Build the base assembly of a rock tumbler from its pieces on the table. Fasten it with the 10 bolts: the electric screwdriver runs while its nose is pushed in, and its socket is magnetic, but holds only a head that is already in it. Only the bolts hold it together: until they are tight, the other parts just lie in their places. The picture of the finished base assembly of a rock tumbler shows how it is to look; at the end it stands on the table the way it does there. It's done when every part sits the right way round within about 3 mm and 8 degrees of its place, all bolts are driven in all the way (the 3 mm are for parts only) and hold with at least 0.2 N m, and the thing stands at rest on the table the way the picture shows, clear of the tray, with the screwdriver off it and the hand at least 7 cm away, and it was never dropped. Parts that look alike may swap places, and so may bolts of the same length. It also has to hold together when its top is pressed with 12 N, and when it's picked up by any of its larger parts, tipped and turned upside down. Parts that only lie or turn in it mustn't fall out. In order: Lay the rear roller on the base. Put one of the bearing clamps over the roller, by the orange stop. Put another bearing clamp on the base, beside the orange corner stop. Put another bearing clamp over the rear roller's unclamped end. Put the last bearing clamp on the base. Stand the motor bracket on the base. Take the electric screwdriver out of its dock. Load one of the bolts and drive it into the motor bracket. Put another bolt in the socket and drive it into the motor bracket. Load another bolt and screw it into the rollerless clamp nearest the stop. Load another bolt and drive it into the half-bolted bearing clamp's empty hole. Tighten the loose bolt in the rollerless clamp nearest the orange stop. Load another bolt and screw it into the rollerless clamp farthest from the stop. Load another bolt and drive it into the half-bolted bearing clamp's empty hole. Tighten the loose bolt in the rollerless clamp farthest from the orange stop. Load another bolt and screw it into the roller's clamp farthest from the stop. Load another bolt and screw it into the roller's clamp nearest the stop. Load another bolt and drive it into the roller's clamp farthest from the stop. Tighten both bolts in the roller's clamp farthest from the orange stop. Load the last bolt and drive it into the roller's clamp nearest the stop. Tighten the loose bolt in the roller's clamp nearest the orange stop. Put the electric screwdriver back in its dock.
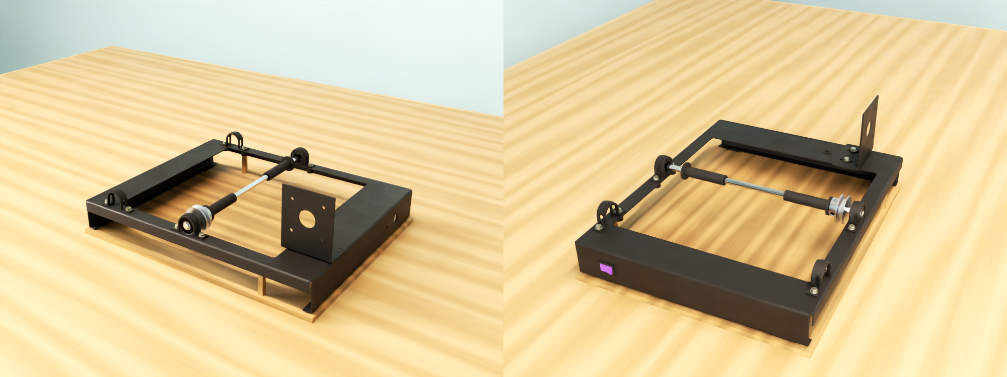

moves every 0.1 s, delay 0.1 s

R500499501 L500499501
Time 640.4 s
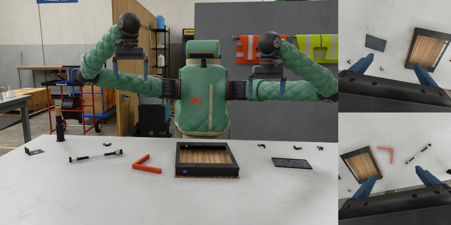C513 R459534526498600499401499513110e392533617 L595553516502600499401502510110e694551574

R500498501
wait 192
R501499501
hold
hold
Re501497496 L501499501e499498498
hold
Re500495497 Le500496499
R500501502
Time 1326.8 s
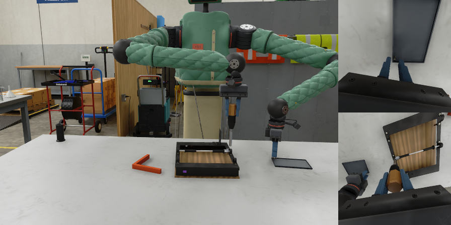C513 R565574531498600499401498513030e446504574 L618621537501600500462500408022e716519601

R500511511497500500500
R499506506
hold
hold
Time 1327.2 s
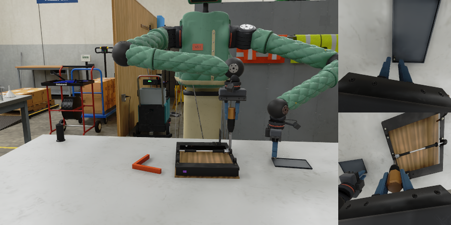C513 R565577533498600497401498513030e446506575 L618622537501600500462500408022e716519601

hold
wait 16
R500499501
R500503501
R500505502
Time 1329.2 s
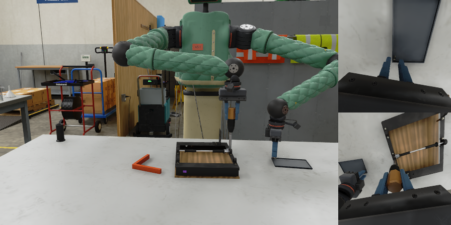C513 R565578533498600497401498513030e446506575 L618622537501600500462500408022e716519601

R499504501
R500503501
R500502502
R500503502
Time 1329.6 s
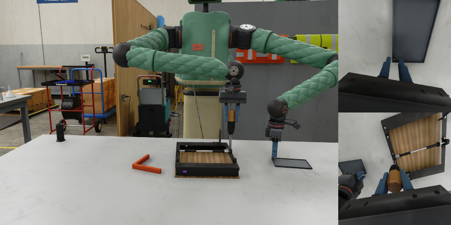C513 R565580534498600497401498513030e447507575 L618622537501600500462500408022e716519601

R498503502
hold
R498501501
R498502500
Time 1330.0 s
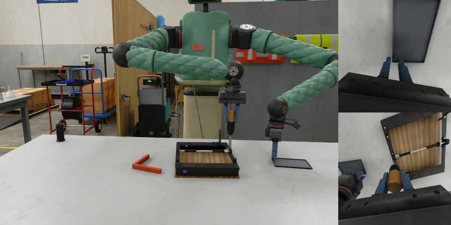C513 R565581534498600497401498513030e446508575 L618622537501600500462500408022e716519601

R499501500
R500502500
hold
hold
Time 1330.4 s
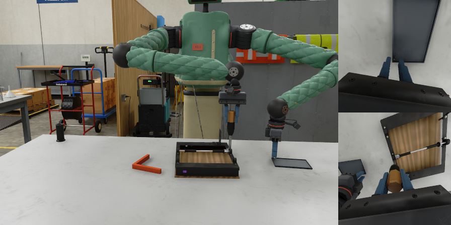C513 R565581533498600497401498512030e447508575 L618622537501600500462500408022e716519601

R500501501
R499502502
hold
hold
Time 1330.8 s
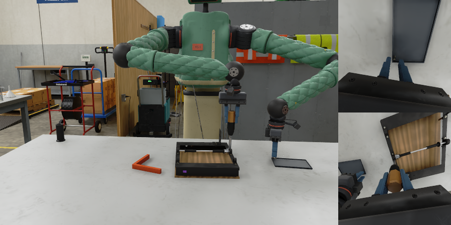C513 R565581534498600497401498513030e446508575 L618622537501600500462500408022e716519601

hold
R500502501
hold
hold
R499502501
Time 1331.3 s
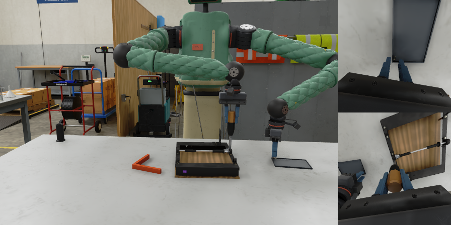C513 R565581533497600497401498513030e447508575 L618622537501600500462500408022e716519601

hold
hold
hold
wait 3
R499500501
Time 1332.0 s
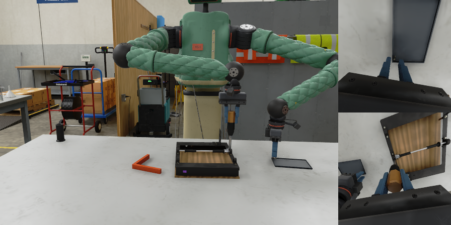C513 R565581533498600497401498513030e447508575 L618622537501600500462500408022e716519601

R500496501
R500494502
R500493502
R499492501
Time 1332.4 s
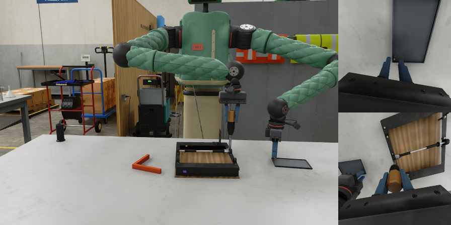C513 R565580534497600497401498513030e446507575 L618622537501600500462500408022e716519601

R499492501
R499496502
hold
hold
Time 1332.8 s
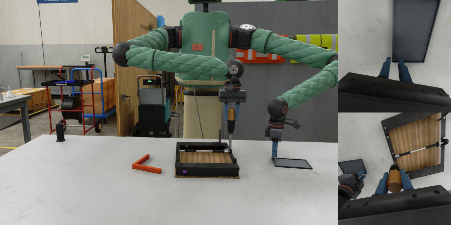C513 R565579534498600497401499513030e446507575 L618622537501600500462500408022e716519601

hold
hold
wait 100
L499499501500500500490
L499501501500499500500
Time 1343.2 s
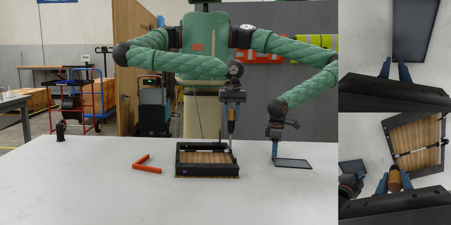C513 R565579534498600497401499513030e446507575 L618622537501600500462500408016e716519601

L499502502500497500500
L499501502
hold
hold
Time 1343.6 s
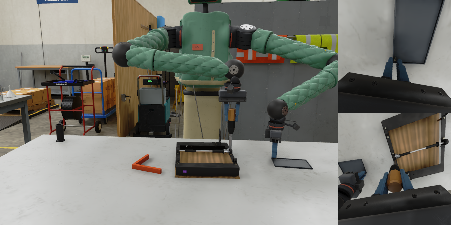C513 R565579534498600497401499513030e446507575 L618623537501600500464500407012e716520601

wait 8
L499500500
L499501500
L499502501
hold
L499501501
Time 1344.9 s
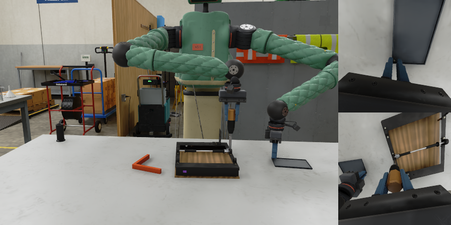C513 R565579534498600497401499513030e446507575 L618624537501600500464500407012e716521601

L500501501
hold
L499498501
hold
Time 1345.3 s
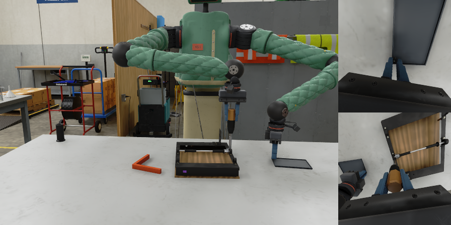C513 R565579534498600497401499513030e446507575 L618624537501600500464500407012e715521601

hold
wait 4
L500498502500500500497
hold
L500499501500500500508
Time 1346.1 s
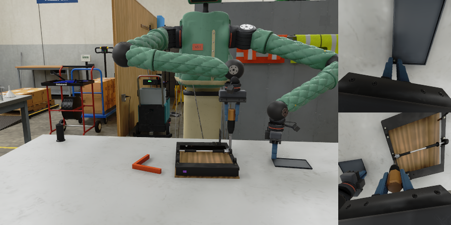C513 R565579534498600497401499513030e446507575 L618624537501600500464500407012e716521601

L499499501500500500497
hold
L499498501500500500497
hold
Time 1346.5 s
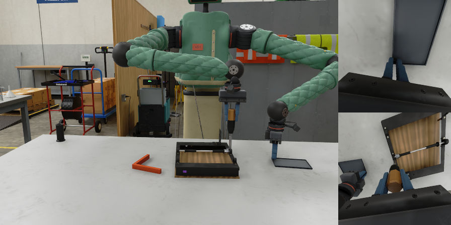C513 R565579534498600497401499513030e446507575 L618624537501600500464500407006e716521601

L499500501500500500497
hold
hold
L500500501500500500508
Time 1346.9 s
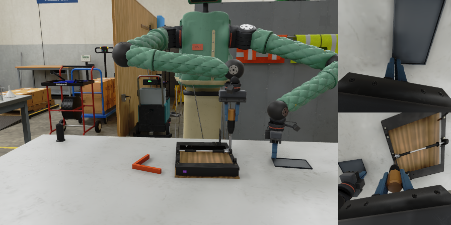C513 R565579534498600497401499513030e446507575 L618623537501600500464500407000e716521601

hold
L499498501500500500497
L499498501
hold
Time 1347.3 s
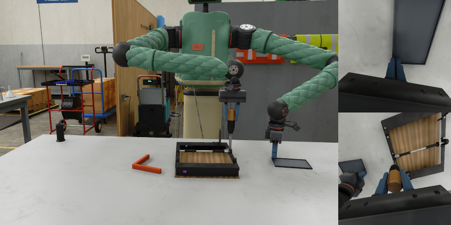C513 R565579534498600497401499513030e446507575 L618624537501600501464501407002e716521601

hold
hold
hold
L499498501500500500514
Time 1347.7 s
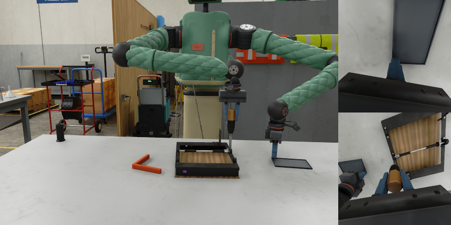C513 R565579534498600497401499513030e446507575 L618624537501600500464501407000e716521601

L499498501500500500512
hold
hold
hold
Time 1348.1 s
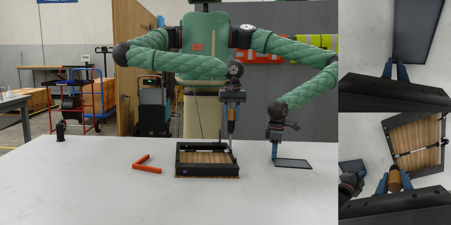C513 R565579534498600497401499513030e446507575 L618624537500600501464501407012e716521601

hold
L500499501
hold
hold
L499498501
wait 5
L499498501
L499493501
L499489501
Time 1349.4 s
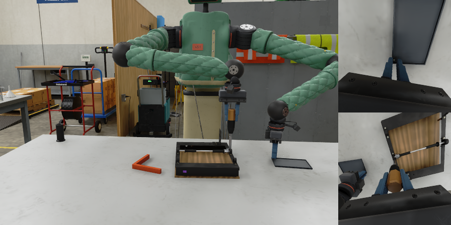C513 R565579534498600497401499513030e446507575 L618623537500600501464501407012e716520601

L500491501
hold
hold
hold
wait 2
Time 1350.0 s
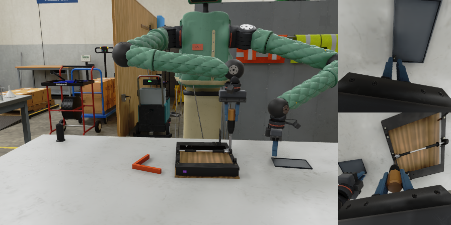C513 R565579534498600497401499513030e446507575 L618621537500600501464501407012e716520601

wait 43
L499498501499500499496
L496500503499509499500
L494501506500520500488
L493501507500524500500
